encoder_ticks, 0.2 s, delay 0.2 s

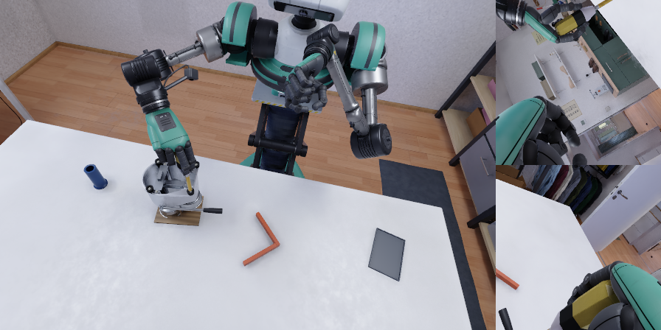R joints 75 52 -39 96 85 -78 -10, 573 -211 333, 13 9 -99, 70 69 15, 26, tips 15 23 124, 24 65 126, 7 64 125, -10 44 56, -22 42 51. L joints 70 13 -44 139 2 -112 -40, 448 60 458, 85 49 -19, -50 87 3, 2, tips 17 -35 107, 18 -59 108, 7 -44 74, -10 -40 66, -21 -39 60. Torso joints 234. Base. Camera 925 -1 851, -60 -9 -80, -22 97 5
2902,2643,1603,3137,3010,1166,1931,26,15,23,124,24,65,126,7,64,125,-10,44,56,-22,42,51,2847,2201,1549,3628,2073,776,1597,2,17,-35,107,18,-59,108,7,-44,74,-10,-40,66,-21,-39,60,234,0,0,2048

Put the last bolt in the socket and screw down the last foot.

2895,2644,1602,3139,3008,1172,1929,11,19,52,115,21,49,120,7,53,121,-10,44,55,-21,42,50,2846,2201,1550,3629,2075,776,1596,1,17,-35,107,18,-59,108,7,-44,74,-10,-40,66,-21,-39,60,234,0,0,2048
